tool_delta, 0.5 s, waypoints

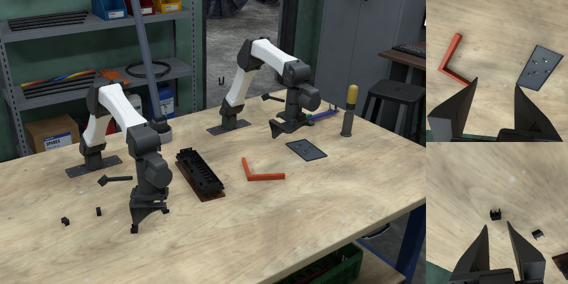R -218 804 1023, 3 100 -6, 1 6 100, 40. L 253 734 1423, -1 100 2, 84 0 54, 75. Camera 853, 0 48 88, 100 0 0

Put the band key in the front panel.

R500500532494505499500
